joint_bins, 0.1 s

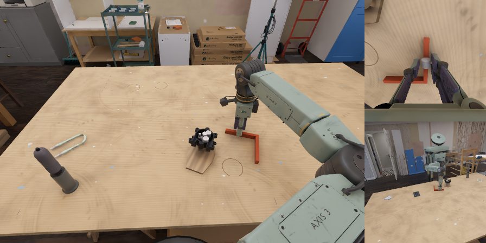R joints 68 93 -87 88 -91 97 -53, 735 -254 39, -3 -8 -100, 95 -31 0, 27. Torso joints 578. Base. Camera 239 -3 553, 73 -3 -68, -4 -100 0

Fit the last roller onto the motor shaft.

120 134 118 130 122 132 135 56 128 128 128 128
